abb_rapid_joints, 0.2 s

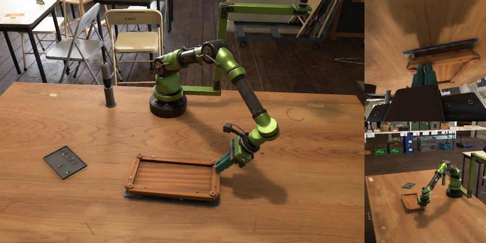R joints -44 54 -7 68 -52 101 -73, 413 216 58, -3 -60 -80, 100 -5 0, 6. Camera 1166 121 830, -79 -4 -61, -6 100 1
MoveAbsJ [-43.6,54.3,-7.3,68.2,-52.2,100.9,-73.2], vmax, fine, tool0;
g_MoveTo 6.2;

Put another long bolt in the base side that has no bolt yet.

MoveAbsJ [-43.6,54.5,-7.2,68.2,-52.2,100.7,-73.1], vmax, fine, tool0;
g_MoveTo 0.2;
